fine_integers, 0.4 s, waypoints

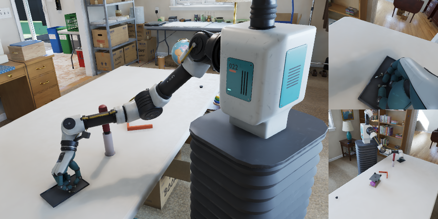R 472 -411 4, -13 35 -93, 93 38 1, 4, tips 17 33 106, 18 60 108, 6 43 74, -10 40 66, -22 39 60. Base. Camera 634 435 682, -52 -74 -43, -81 59 -4
47237,-41095,379,-15676,-23370,-3188,383,1748,3300,10629,1831,6050,10825,580,4317,7358,-1007,4014,6602,-2167,3877,5960,0,0,0

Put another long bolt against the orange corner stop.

47292,-41131,-272,-15675,-23383,-3191,395,1755,3328,10686,1826,6037,10821,571,4330,7383,-1007,4015,6624,-2151,3871,5960,5,7,0
